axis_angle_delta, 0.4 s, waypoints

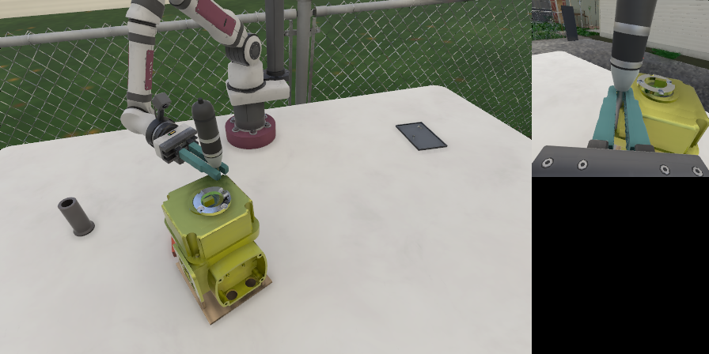R 421 -129 206, 77 62 -15, 63 -78 -2, 10. Camera 866 -125 561, -74 15 -65, 22 97 -4

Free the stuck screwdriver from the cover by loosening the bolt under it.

position: 0.1 0.0 0.1; rotation: -0.08 -0.08 0.99 15.0; gripper: 0.0
